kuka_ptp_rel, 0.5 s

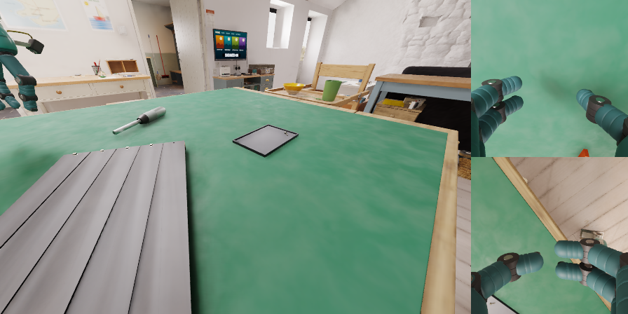R joints 86 110 -57 119 106 -84 -153, 402 -404 163, 0 0 -100, -99 -11 0, 10, tips 0 -14 130, 12 13 131, -12 13 131. L joints 85 78 -54 71 -92 100 -91, 537 468 91, -16 4 -99, -24 -97 0, 56, tips 0 37 145, 12 -36 146, -12 -36 147. Torso joints 391. Base. Camera 185 0 176, 84 -1 -54, -1 -100 0

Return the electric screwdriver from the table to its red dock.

R: PTP_REL {A1 0.00, A2 0.10, A3 0.00, A4 0.09, A5 0.03, A6 0.04, A7 0.01}
R: GRIP(10.2)
L: PTP_REL {A1 0.05, A2 -0.01, A3 0.00, A4 -0.12, A5 -0.02, A6 0.01, A7 -0.10}
L: GRIP(56.2)
SET_base({forward 35.1, left -47.3, turn_left 0.08})
